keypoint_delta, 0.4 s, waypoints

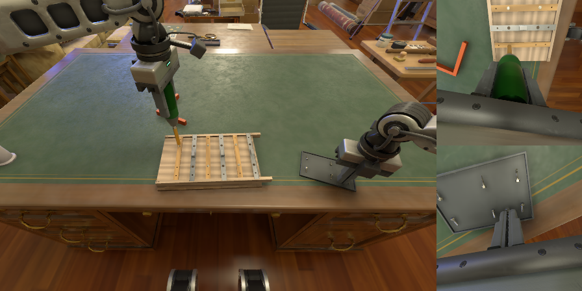R 345 440 251, 0 100 0, 94 0 -34, 2. L -121 274 354, 0 100 0, -21 0 -98, 38. Base. Head 0 50. Camera 463, 0 77 64, 100 0 0

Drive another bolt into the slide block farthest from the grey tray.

R502482501503499497495499500 L499499500508500537493501464 B500500500 E500500
